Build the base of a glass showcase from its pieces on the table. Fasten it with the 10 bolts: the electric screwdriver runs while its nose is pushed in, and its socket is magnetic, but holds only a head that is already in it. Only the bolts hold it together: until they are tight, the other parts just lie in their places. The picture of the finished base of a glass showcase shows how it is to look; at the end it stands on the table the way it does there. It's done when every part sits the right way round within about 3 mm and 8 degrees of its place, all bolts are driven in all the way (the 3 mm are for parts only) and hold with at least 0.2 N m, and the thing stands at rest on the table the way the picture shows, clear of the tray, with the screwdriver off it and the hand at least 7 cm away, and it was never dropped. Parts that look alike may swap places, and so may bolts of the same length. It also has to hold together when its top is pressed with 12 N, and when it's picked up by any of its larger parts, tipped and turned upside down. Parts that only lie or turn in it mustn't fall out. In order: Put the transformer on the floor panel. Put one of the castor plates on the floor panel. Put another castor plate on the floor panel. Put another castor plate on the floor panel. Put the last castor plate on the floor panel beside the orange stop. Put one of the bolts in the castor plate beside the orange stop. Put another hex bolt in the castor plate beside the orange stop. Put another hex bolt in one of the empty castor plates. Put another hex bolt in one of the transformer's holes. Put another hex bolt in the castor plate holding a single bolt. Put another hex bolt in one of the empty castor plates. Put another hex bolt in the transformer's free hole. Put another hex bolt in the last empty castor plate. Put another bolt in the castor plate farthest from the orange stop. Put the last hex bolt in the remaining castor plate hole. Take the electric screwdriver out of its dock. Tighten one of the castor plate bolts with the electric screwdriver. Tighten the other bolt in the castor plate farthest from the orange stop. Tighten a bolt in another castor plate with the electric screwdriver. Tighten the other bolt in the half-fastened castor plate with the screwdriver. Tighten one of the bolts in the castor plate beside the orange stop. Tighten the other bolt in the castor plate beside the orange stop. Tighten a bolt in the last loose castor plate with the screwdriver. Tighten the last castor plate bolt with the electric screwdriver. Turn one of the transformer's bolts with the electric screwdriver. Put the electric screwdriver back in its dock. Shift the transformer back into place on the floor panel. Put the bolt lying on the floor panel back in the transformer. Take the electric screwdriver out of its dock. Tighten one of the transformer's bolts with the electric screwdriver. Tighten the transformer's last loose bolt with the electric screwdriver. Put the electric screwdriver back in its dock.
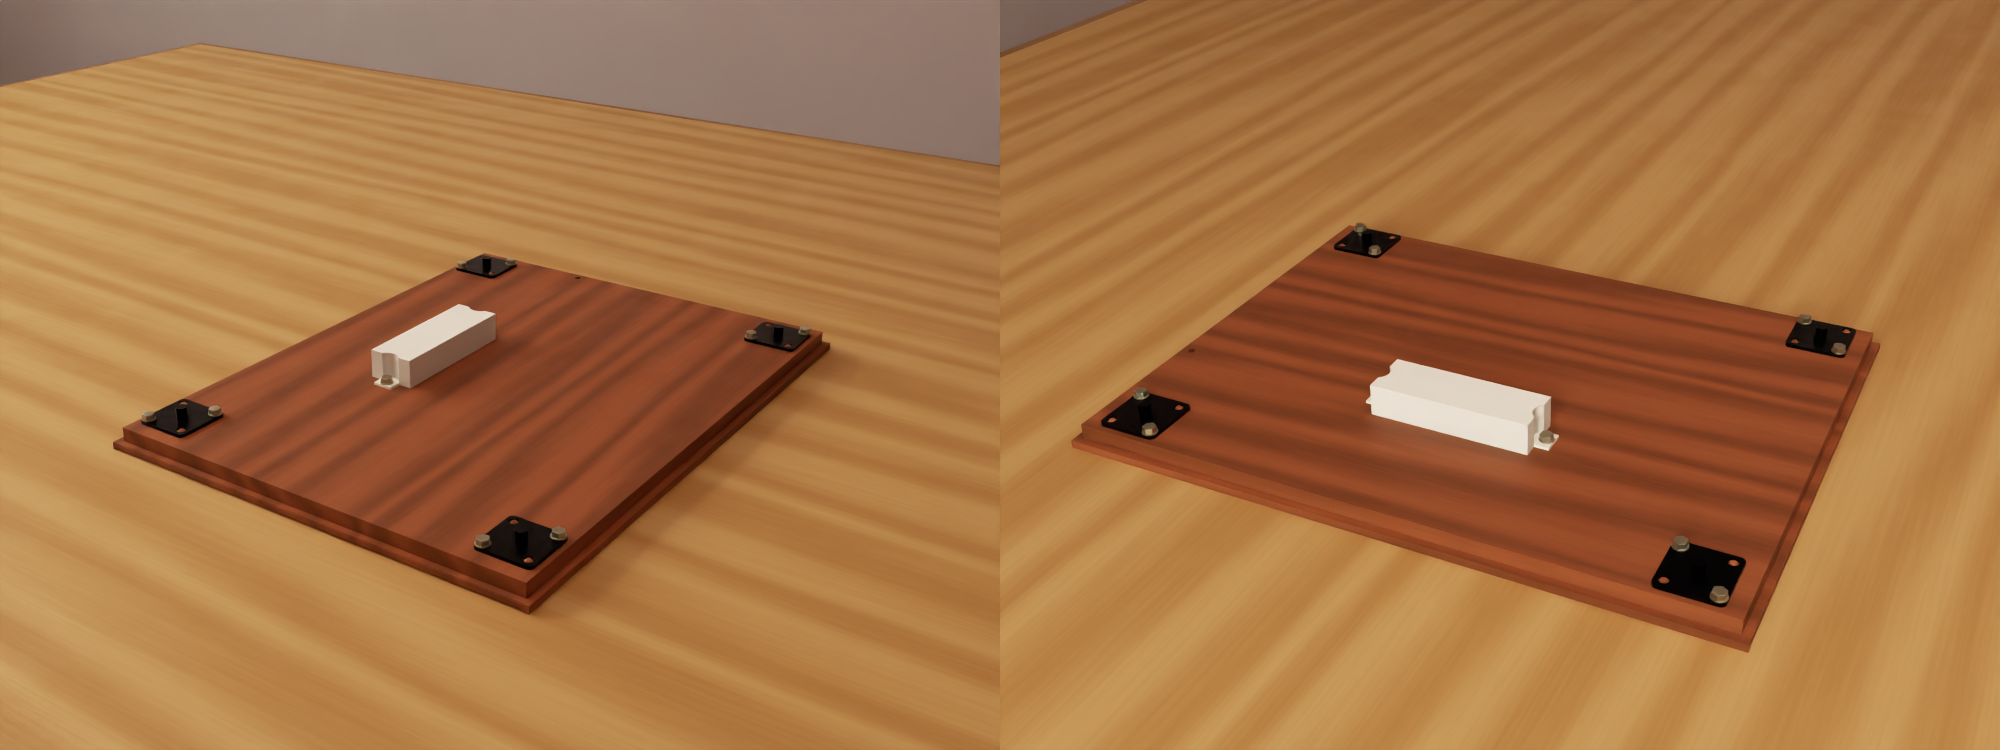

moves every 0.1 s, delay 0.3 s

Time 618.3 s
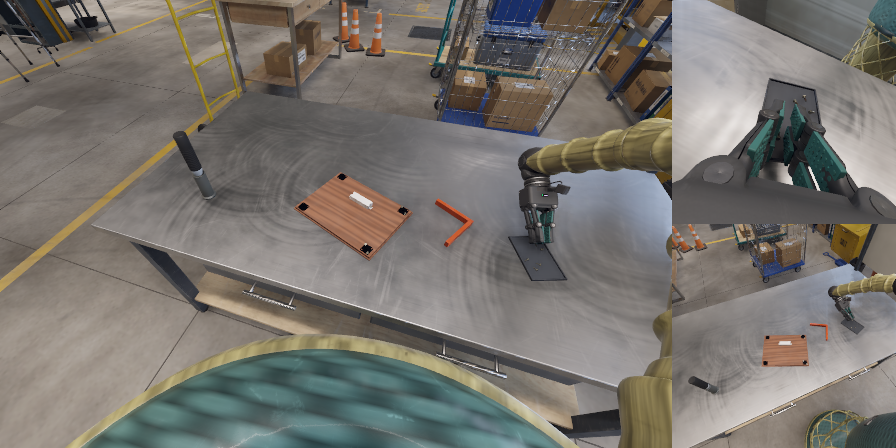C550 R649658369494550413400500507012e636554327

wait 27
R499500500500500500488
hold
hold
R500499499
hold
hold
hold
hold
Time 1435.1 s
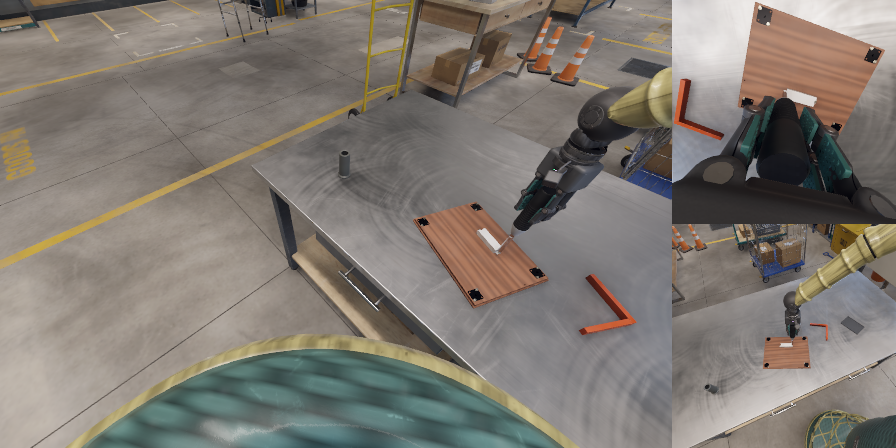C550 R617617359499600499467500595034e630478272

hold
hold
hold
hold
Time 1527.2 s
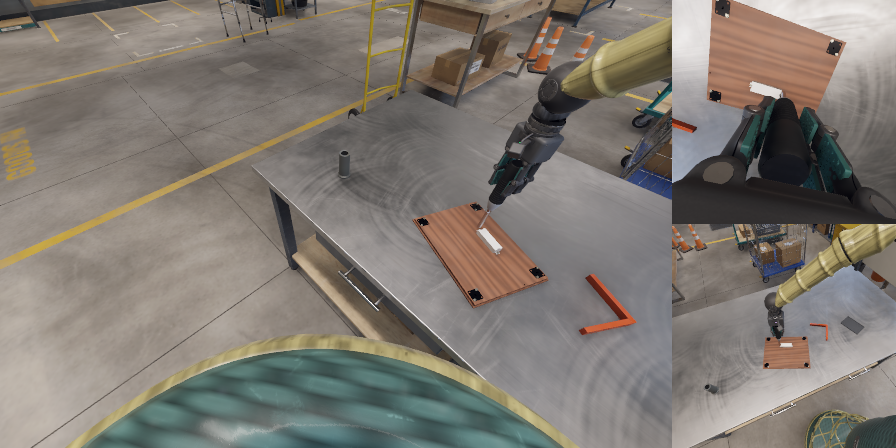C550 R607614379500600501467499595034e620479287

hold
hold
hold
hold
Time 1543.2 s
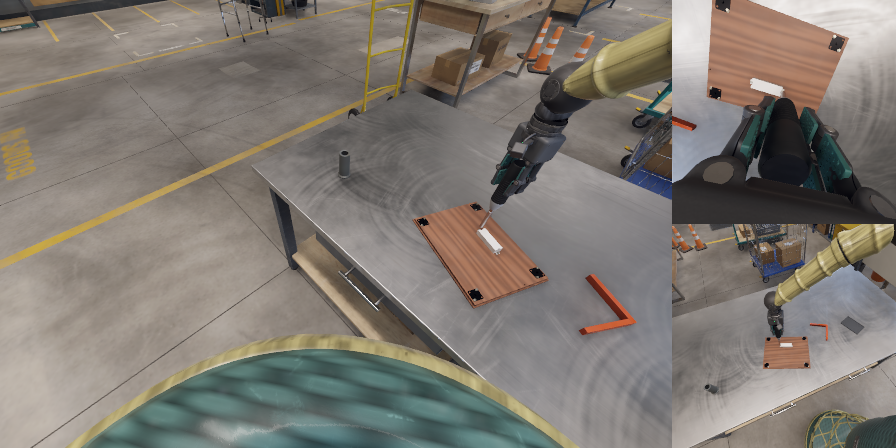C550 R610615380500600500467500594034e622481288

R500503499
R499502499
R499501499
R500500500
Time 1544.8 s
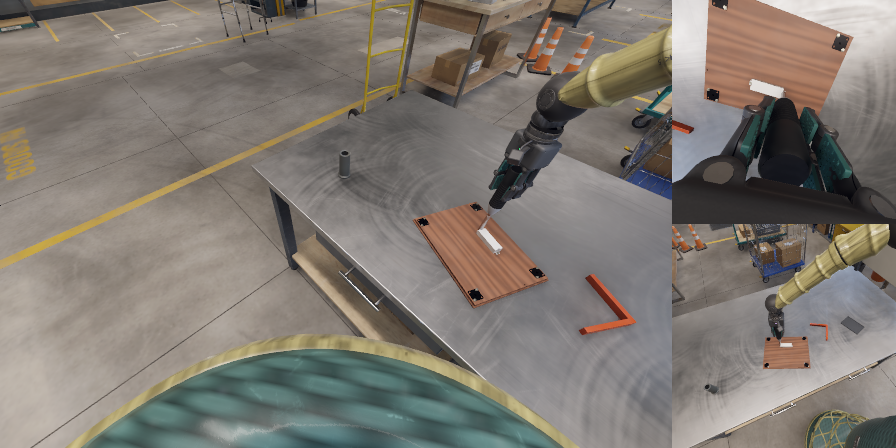C550 R610619379500600500467500595034e622482290

R499504500
hold
hold
R500503500
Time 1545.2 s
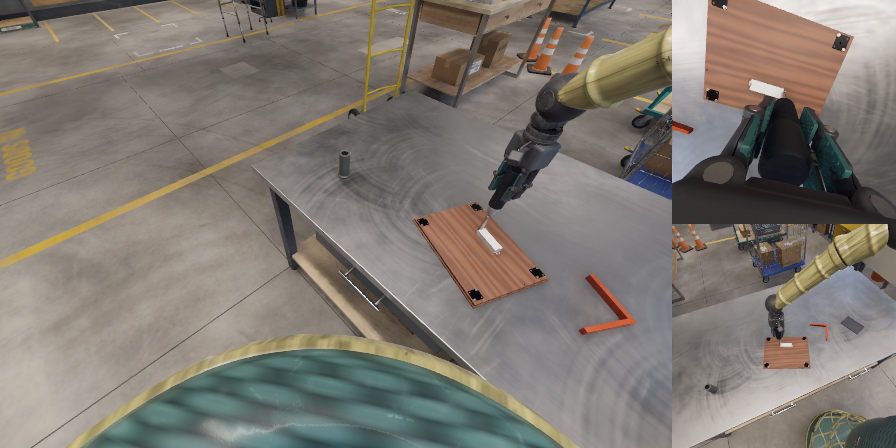C550 R610620379501600500467500595034e622482290

R500504500
hold
hold
hold
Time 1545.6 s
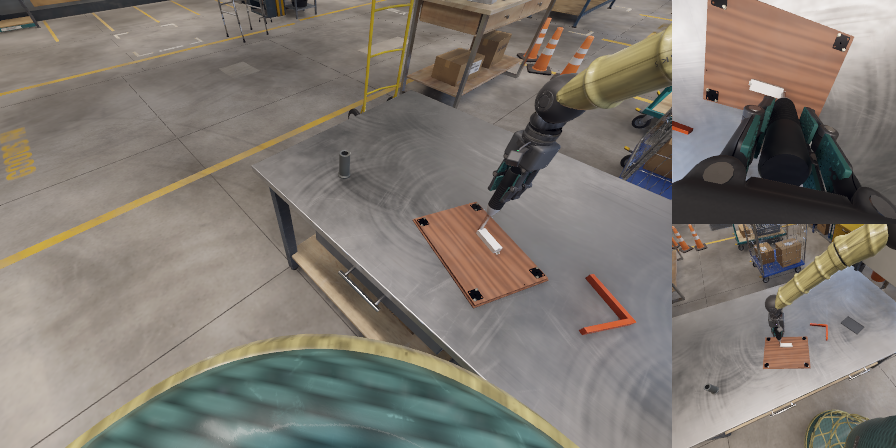C550 R610620379501600500467500595034e622482290

hold
hold
hold
R500503500
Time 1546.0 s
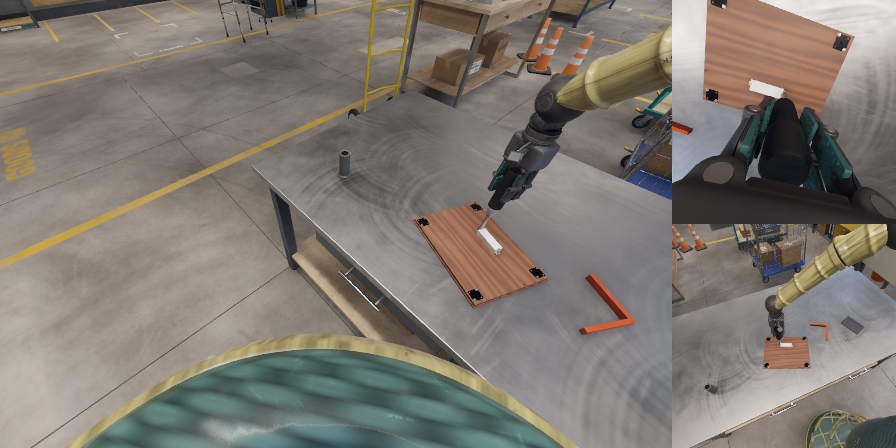C550 R610620379501600500467500595034e622482290

R500504500
hold
hold
hold
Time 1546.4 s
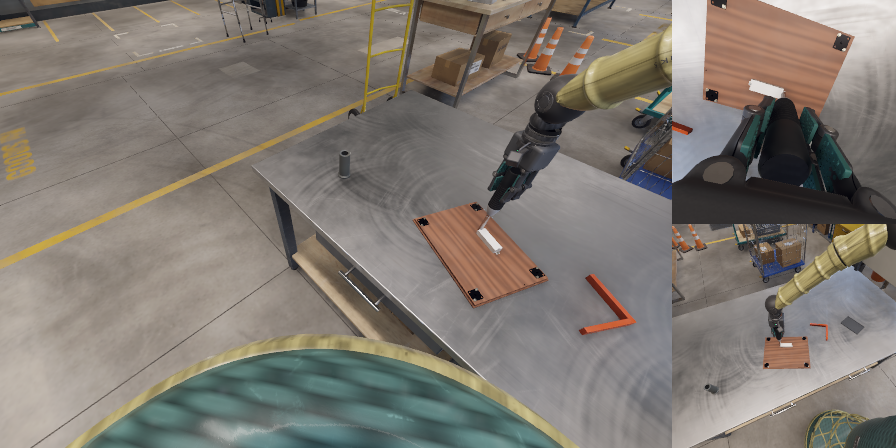C550 R610620379500600500467500595034e622483290

hold
R500504500
hold
hold
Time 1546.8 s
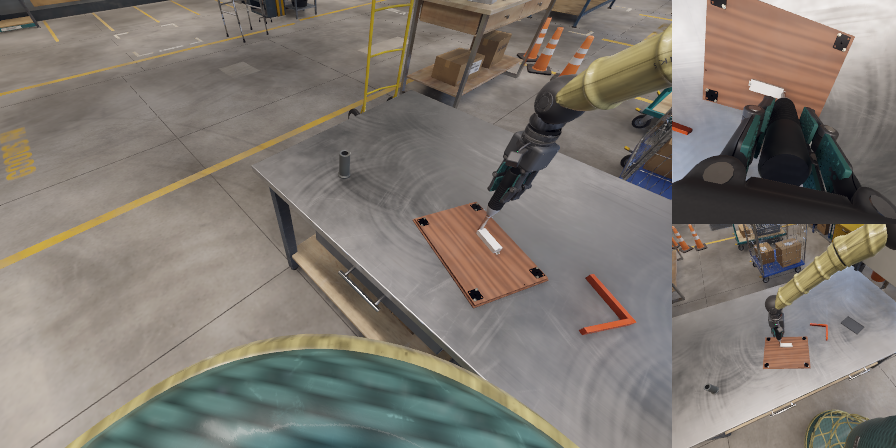C550 R610620379500600500467500595034e622483291

hold
hold
R500504500
hold
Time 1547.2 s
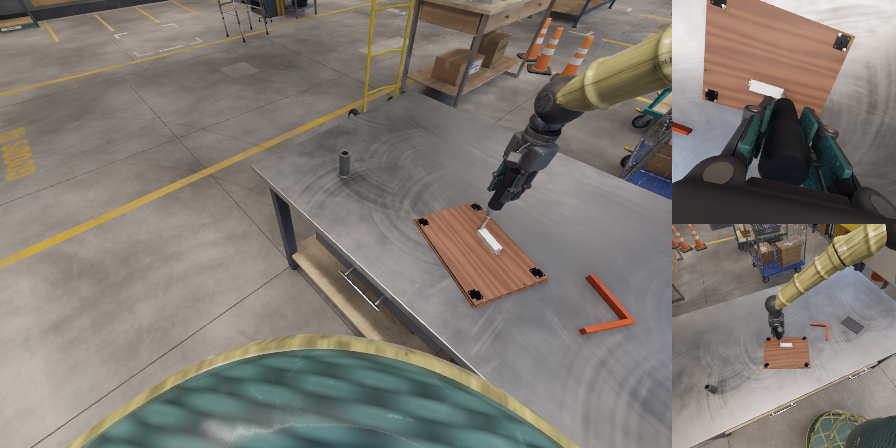C550 R610621380500600500467500595034e622483291

hold
hold
R500504500
hold
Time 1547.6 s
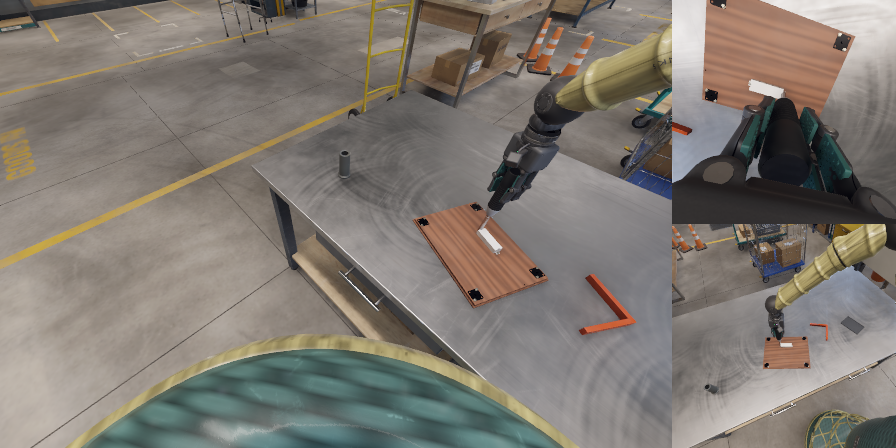C550 R610621380500600500467500595034e622483291

hold
hold
hold
hold
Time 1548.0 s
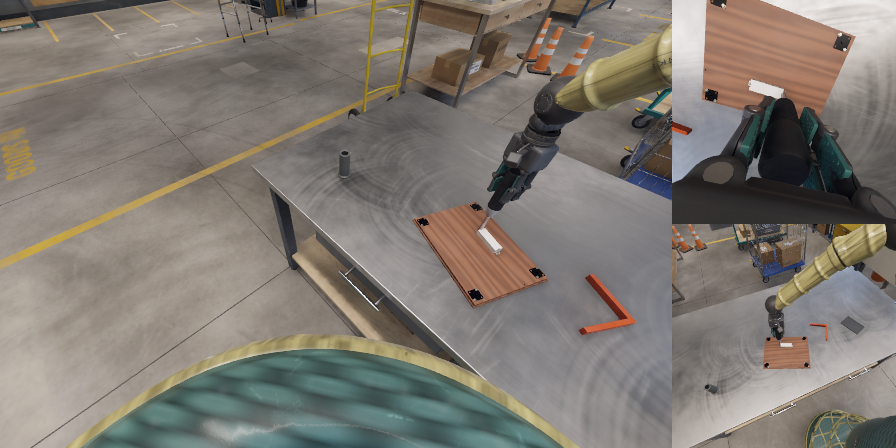C550 R610621380500600500467500594034e623483291

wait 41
R500503500
R499502501500500499500
R498501504498500499500
R497501509495500498500
R495503514491500497500
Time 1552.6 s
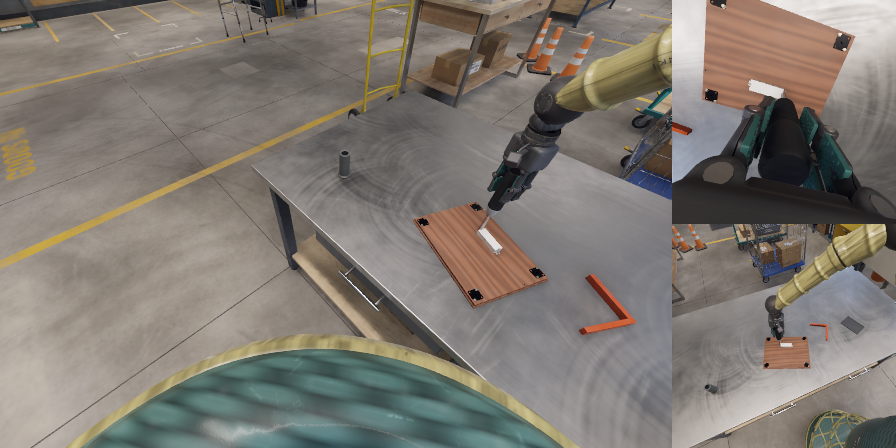C550 R610621380500600500467500595034e622483291

R494504517489500496500
R492506518488500495500
R492507518488500495500e485523535
R493508518488500495500e492528533
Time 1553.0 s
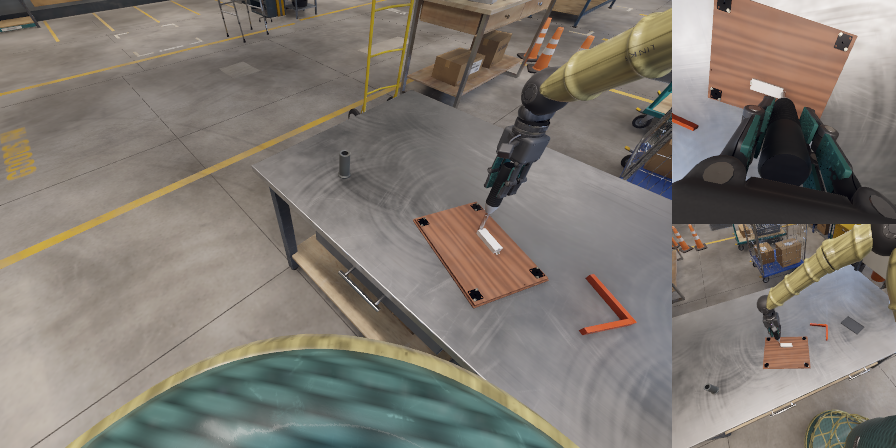C550 R608620384504599489467512594034e618485297

R494509517488500496500
R495509514490500496500
R495508511493500497500
R497505507496500498500
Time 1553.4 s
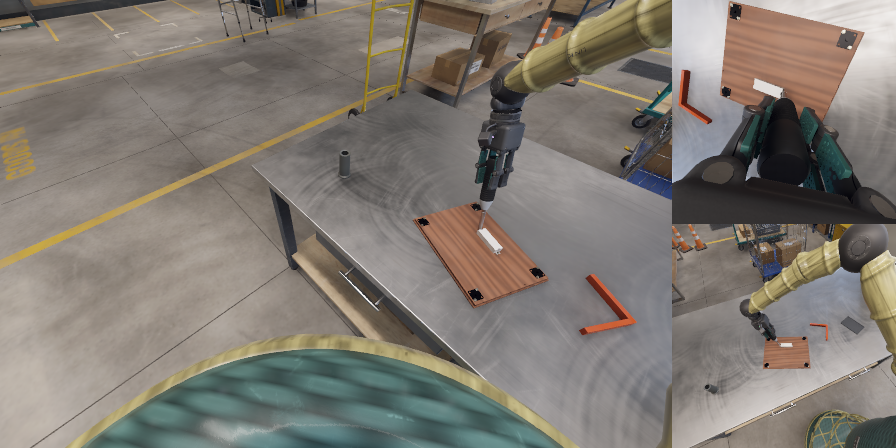C550 R605622392511594469469533589034e611494312

R499503503
R500501501
R500500500
R500500500
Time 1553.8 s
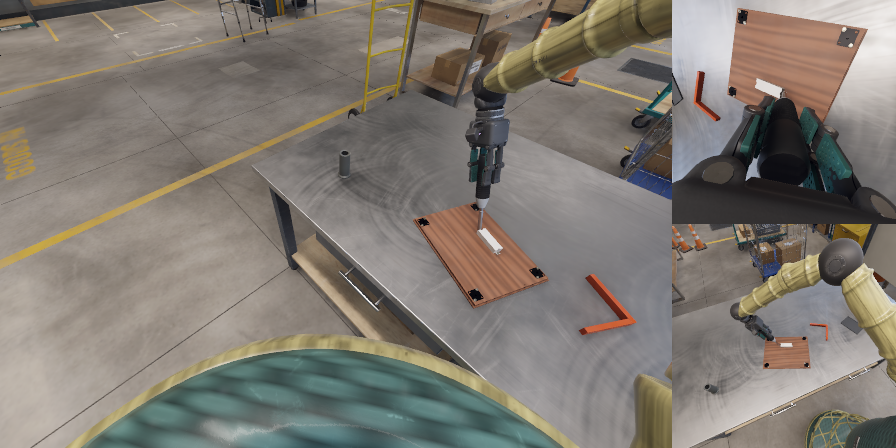C550 R604624397515590458471544585034e605502323

R500500500
hold
hold
hold
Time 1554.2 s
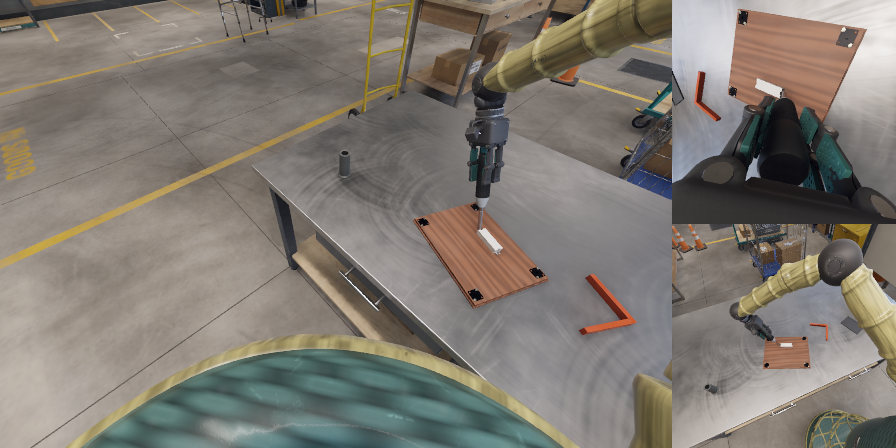C550 R604624397515590458471544585034e605503323

hold
hold
hold
hold
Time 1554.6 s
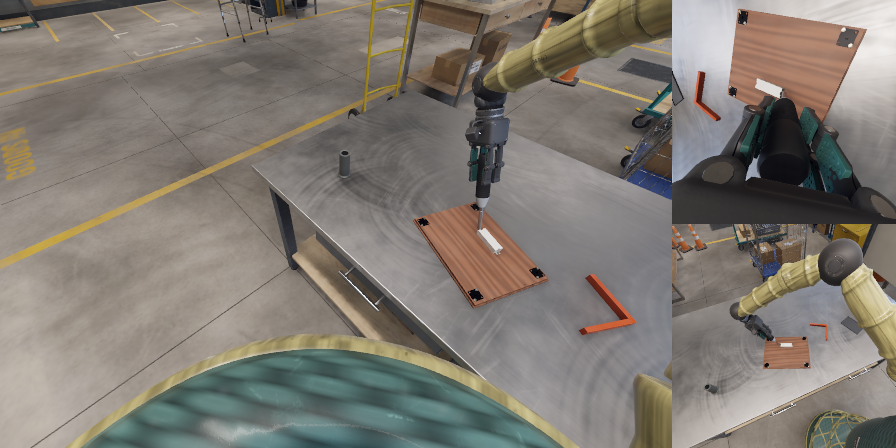C550 R604624397515590458471544585034e605503323

hold
R500500500501500500500
hold
hold
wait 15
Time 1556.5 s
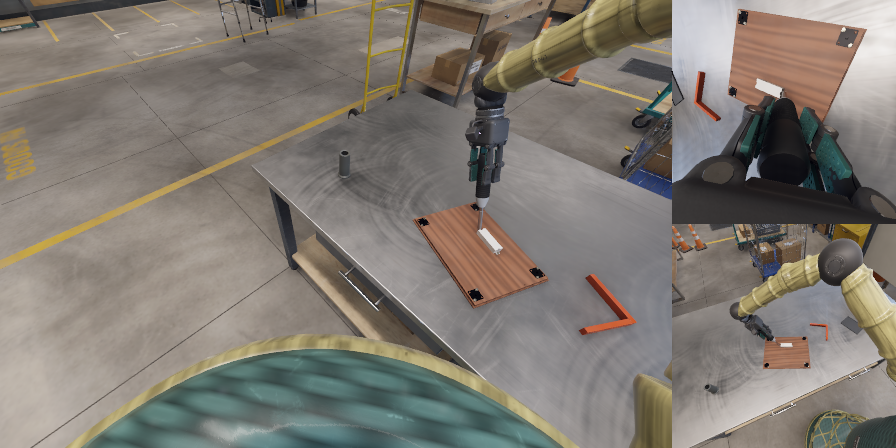C550 R604624397515590458471544585034e605503323

hold
hold
hold
hold
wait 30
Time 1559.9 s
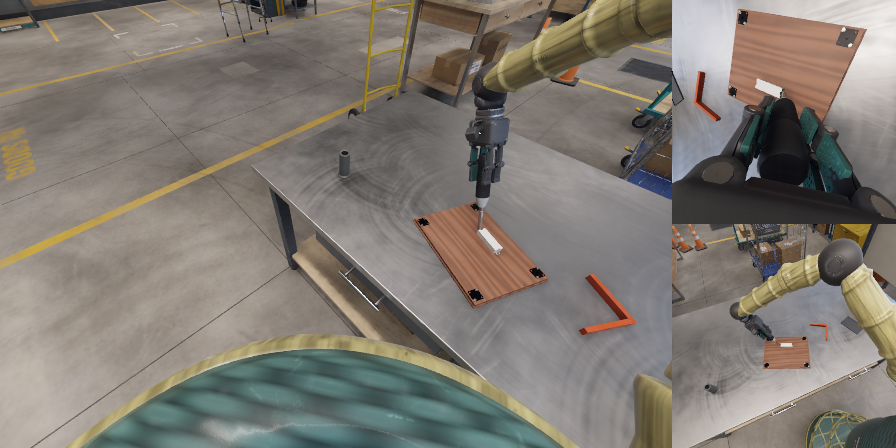C550 R604624397515590458471544585034e605503323

hold
hold
hold
hold
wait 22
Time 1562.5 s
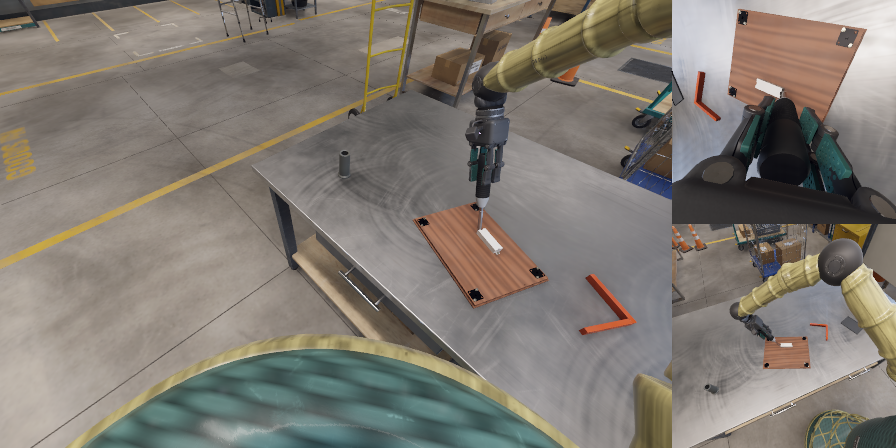C550 R604624397515590458471544585034e605503323

hold
hold
hold
hold
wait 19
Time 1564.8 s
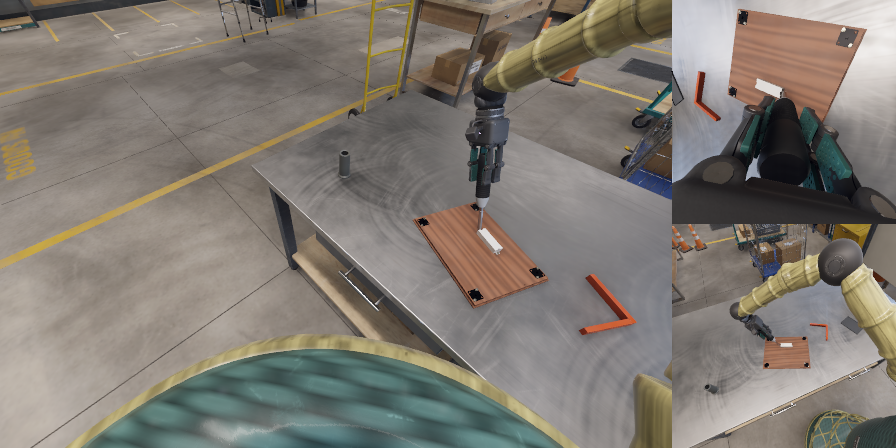C550 R604624397515590458471544585034e605503323

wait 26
R500499500
R500498500
R499497500
R499496500
hold
hold
hold
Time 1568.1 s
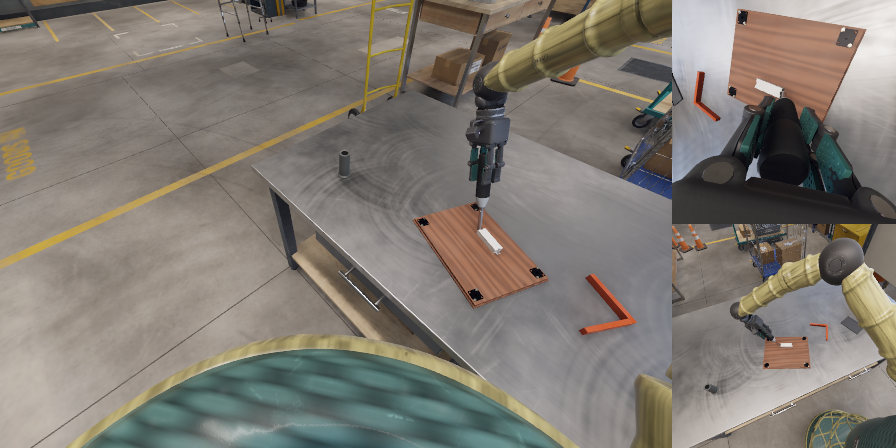C550 R603623397514590459471543585034e605502323

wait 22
R499496500
R499493500
R499486499
R500475499
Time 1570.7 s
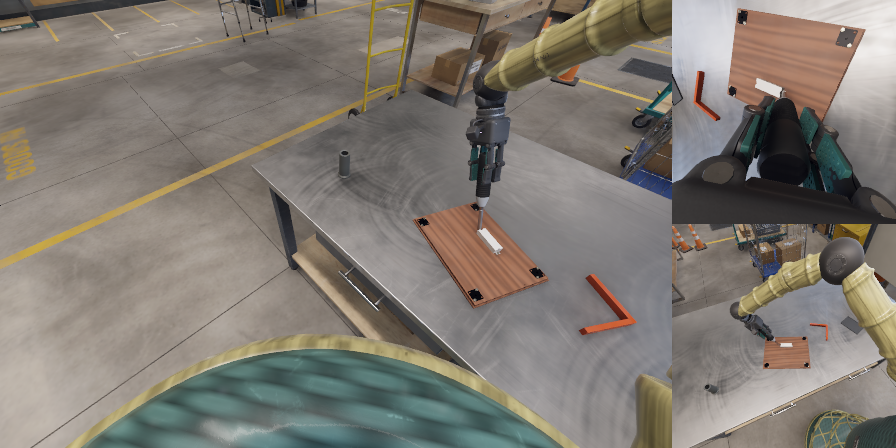C550 R604623397515590459471543585034e605502322

R499464499
R498458500500499500500
R494459502500496500500
R486464504500493500500
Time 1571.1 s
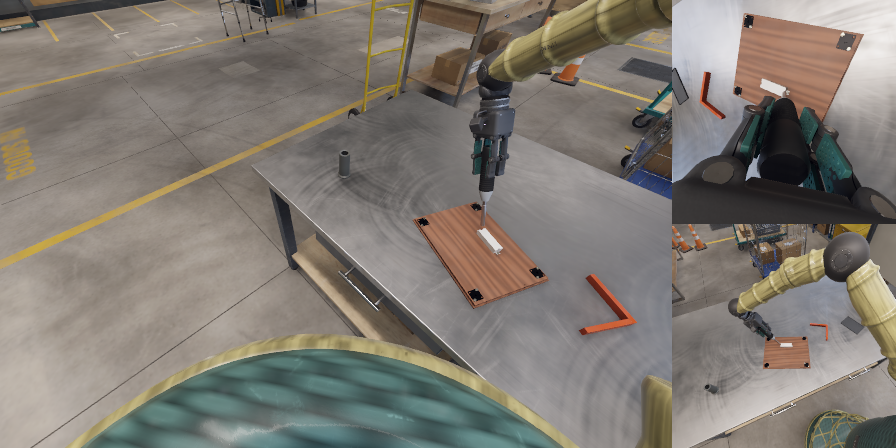C550 R603616397515590459471543585034e605499320

R474473507502488500500
R462483511503481501500
R454490512503476502500
R451494513504473503500
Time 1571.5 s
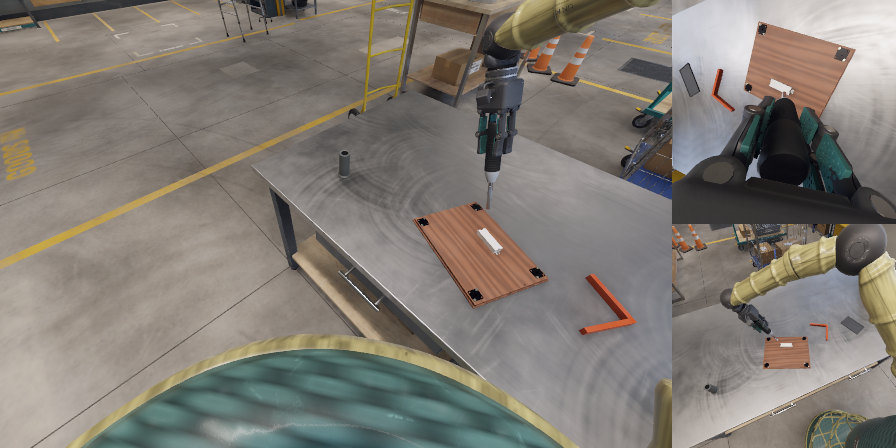C550 R599600398517591462464542583034e603492315

R451495513504472505500e485494500
R452495513504471505500
R455495513504471505500
R457496513503471506500
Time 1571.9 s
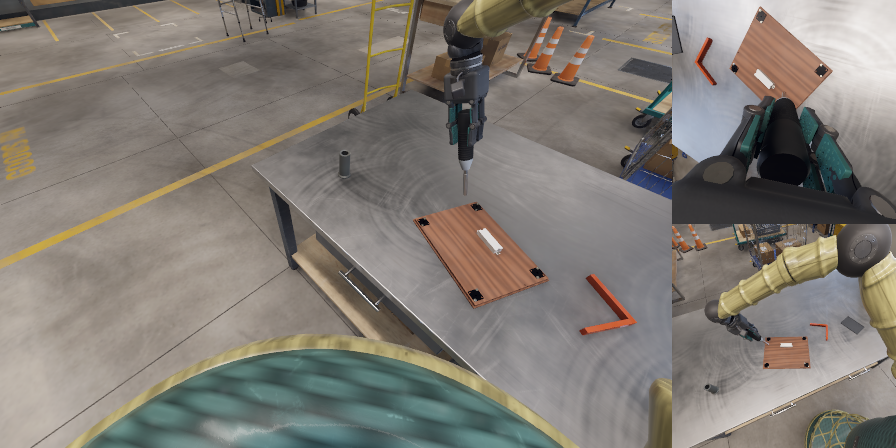C550 R580596403526593475434536566034e595488314

R460495514502471506500
R462496515501471506500
R463496517501471506500
R464497520501471507500
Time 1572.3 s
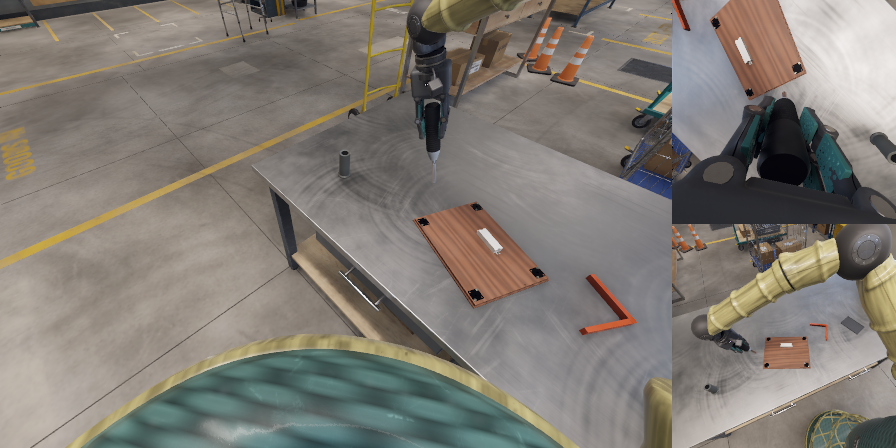C550 R561594409526596491410528533034e591487315

R465497522500471507500e501515514
R467497524499471506500
R467497526499471506500
R468497527498471506500
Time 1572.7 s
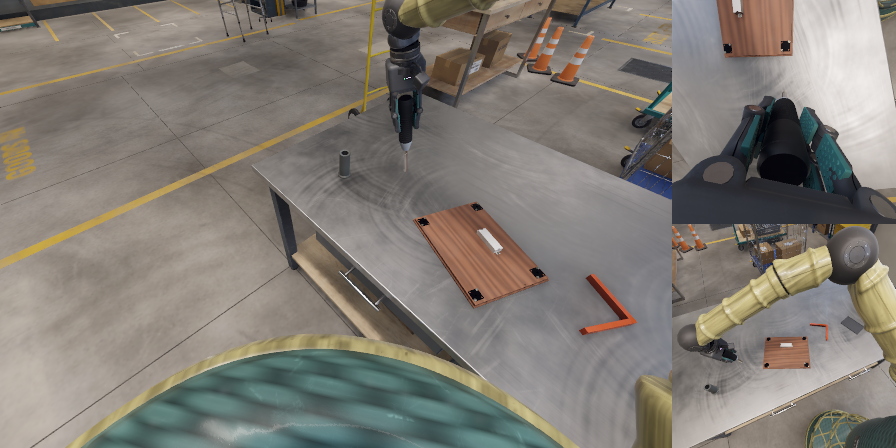C550 R544593417519598503402519491034e592491319

R469497529498471506500
R467498531497471505500
R465500532497471505500
R466503532497473504500
